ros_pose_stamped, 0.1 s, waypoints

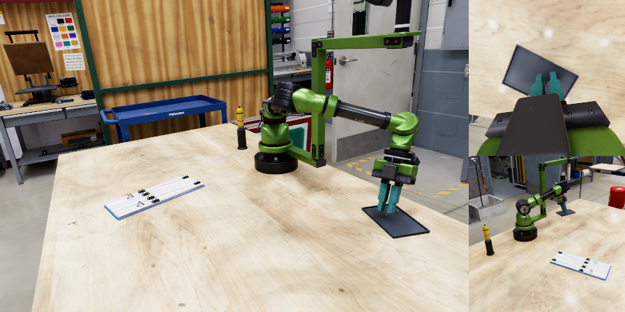R -33 490 31, 34 12 -93, 34 -94 0, 14. Camera 621 1013 473, -38 -86 -33, -90 43 -8
pose: {position: {x: -0.0330, y: 0.4901, z: 0.0313}, orientation: {x: -0.969, y: -0.167, z: -0.181, w: 0.031}}
gripper: {position: 0.0143}

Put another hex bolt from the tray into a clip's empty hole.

pose: {position: {x: -0.0349, y: 0.4899, z: 0.0328}, orientation: {x: -0.982, y: -0.169, z: -0.085, w: 0.015}}
